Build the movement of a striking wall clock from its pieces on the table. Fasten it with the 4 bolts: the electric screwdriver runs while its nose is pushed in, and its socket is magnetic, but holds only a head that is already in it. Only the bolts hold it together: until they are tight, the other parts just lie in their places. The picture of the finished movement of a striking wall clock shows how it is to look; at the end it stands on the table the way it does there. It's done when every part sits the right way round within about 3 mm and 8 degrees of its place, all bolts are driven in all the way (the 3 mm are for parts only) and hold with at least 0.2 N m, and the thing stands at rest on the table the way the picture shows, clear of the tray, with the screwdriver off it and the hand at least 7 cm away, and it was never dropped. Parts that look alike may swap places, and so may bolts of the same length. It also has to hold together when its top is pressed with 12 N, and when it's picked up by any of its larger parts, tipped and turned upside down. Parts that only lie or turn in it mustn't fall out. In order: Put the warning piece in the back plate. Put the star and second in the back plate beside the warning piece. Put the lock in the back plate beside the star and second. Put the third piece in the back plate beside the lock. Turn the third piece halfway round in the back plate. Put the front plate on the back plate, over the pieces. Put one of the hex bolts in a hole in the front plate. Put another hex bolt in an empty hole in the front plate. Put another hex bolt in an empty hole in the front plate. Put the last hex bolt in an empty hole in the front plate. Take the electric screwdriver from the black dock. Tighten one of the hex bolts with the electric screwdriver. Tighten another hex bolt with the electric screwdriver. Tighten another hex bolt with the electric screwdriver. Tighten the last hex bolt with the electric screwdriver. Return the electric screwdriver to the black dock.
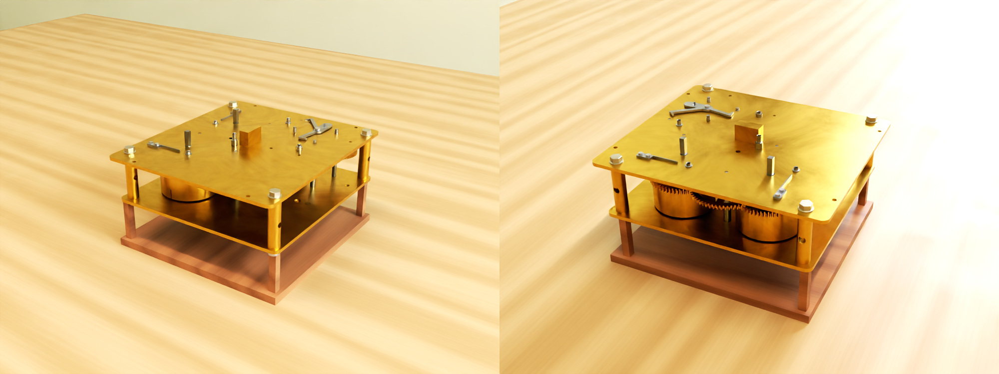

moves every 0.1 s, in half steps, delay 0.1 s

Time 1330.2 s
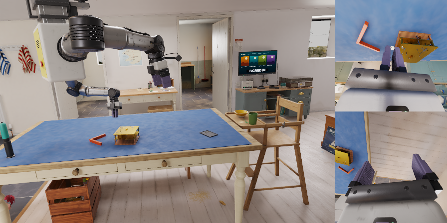C515 R489538499516599506541499409094e435485429 L395613641498597475598497479008e318559673

L501500462509534500500
L499498461509534500500
L501496462510534499500
L502498460509534496500
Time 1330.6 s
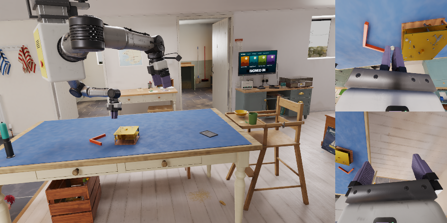C515 R489538499516599506541499409094e435485429 L395613633493598483590499457008e322561672

L502498460508534493500
L503498458507534492500
L503498461505534491500
L504498459506534490500
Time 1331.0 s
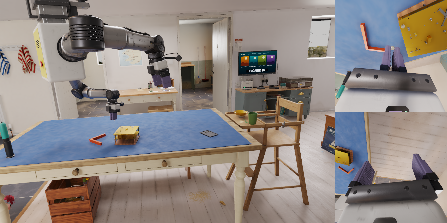C515 R489538499516599506541499409094e435485429 L396612623495599491574497433008e328563669

L503498461506534490500
L503498461505534491500
L503496461505534491500e525502496
L503498461505534491500
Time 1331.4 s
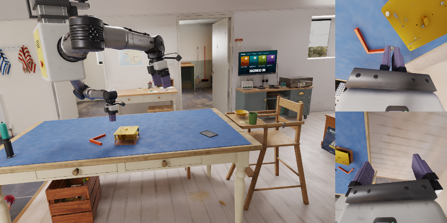C515 R489538499516599506541499409094e435485429 L397612616500600495557496418008e331564668

L503498461505534491500
L504498459505534491500
L503498461506534490500
L504498463506534490500
